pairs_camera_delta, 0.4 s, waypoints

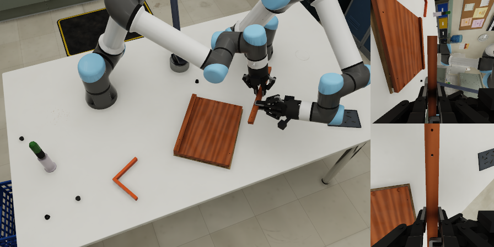R 305 -135 1322, 24 62 75, 90 16 -41, 20. L 305 -72 1298, -90 -15 41, -24 -61 -76, 15. Camera 1228, 0 -55 -83

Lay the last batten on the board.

R: position x=+0 y=+0 z=+0 grip=-20 | L: position x=+0 y=+0 z=+0 rotation rx=+0.1 ry=+0.0 rz=+0.0 grip=+28
